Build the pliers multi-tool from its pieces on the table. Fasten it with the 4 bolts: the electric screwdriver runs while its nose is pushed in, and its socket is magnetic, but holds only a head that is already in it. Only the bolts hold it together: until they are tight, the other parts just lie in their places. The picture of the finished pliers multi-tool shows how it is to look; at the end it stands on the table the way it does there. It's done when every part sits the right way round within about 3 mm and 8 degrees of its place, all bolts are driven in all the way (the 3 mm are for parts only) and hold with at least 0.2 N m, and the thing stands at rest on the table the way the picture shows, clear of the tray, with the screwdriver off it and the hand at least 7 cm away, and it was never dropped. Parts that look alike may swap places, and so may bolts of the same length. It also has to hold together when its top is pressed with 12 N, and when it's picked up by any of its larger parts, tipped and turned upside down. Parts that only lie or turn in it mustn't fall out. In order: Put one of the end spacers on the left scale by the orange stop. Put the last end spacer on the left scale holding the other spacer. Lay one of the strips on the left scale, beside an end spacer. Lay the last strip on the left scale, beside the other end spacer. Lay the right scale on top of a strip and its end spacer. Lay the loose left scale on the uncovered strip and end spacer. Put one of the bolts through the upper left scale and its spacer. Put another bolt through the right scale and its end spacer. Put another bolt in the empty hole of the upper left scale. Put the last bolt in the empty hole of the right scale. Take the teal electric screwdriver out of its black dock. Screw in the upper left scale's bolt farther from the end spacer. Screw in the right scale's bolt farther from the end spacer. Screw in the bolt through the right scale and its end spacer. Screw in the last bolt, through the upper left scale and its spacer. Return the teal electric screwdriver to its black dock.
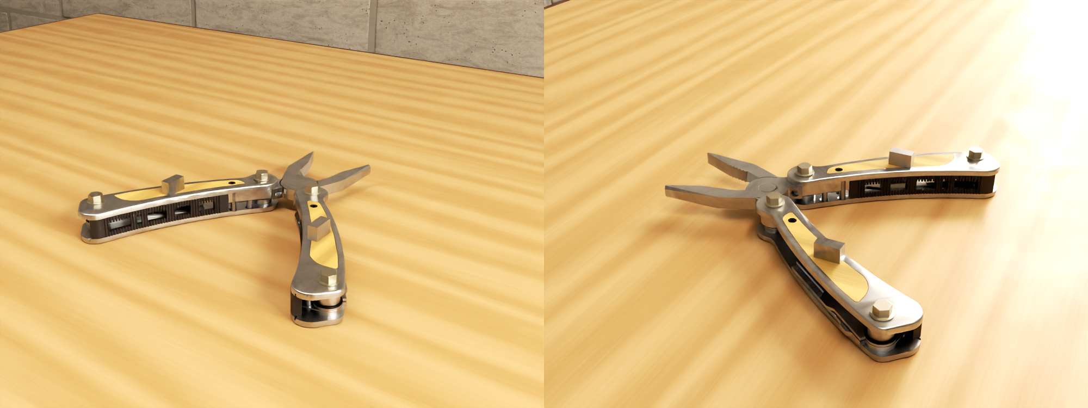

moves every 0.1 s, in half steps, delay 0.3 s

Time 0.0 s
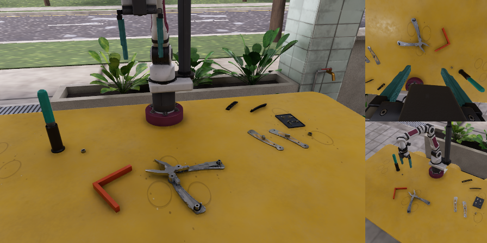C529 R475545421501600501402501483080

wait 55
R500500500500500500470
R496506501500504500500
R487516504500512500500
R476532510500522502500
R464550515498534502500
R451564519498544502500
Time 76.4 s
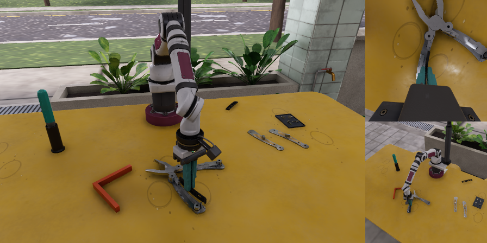C529 R504630387501600499579500561005

R500512500500502500500
R500508500
R500506500
R498504500
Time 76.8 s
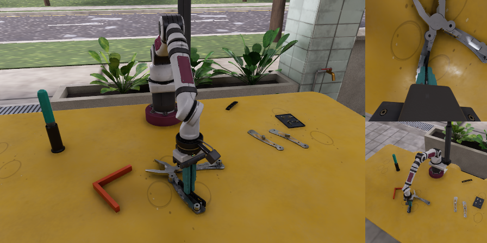C529 R504632387501600499579500561005

R500504502
hold
R501502504
R501504504
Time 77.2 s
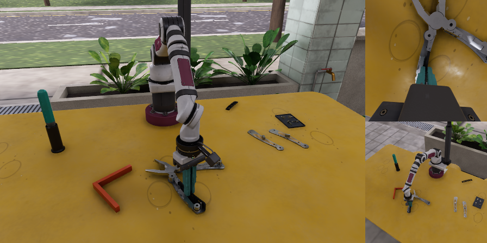C529 R504634387501600499580500560005

R499504504
R498506502
hold
R498504500
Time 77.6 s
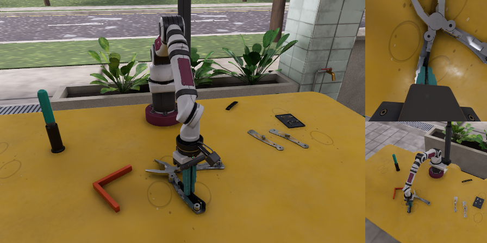C529 R504634387500600499580501561005

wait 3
R498504500500500502514
R498504500500500502508
hold
hold
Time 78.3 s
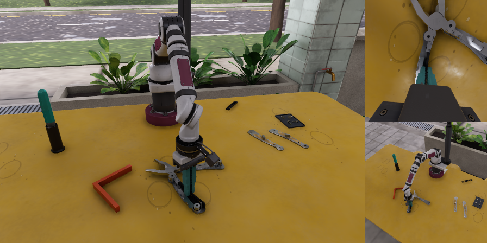C529 R504634387501600499580500560005

hold
hold
hold
R500498500
R502496502500500500517
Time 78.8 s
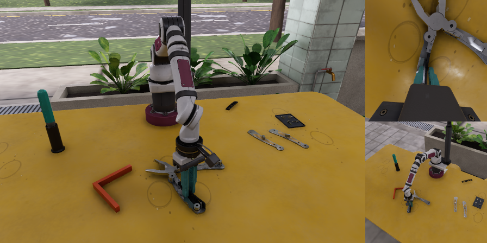C529 R504635387500600499580501560013

R502486502
R502476500
R502472498
R502476498
R500484500
